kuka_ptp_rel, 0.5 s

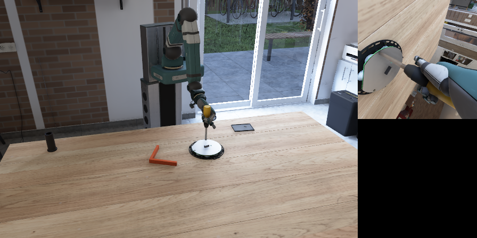R joints 13 42 127 -52 -81, 599 -153 129, 52 -72 -46, 75 64 -17, 0, tips 64 96 79, 22 32 72, 4 29 69. Torso joints 648. Base. Camera 1623 -928 803, -76 47 -45, 53 85 -1

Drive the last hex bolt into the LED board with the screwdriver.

PTP_REL {A1 -0.72, A2 -1.69, A3 -2.12, A4 7.61, A5 -1.30}
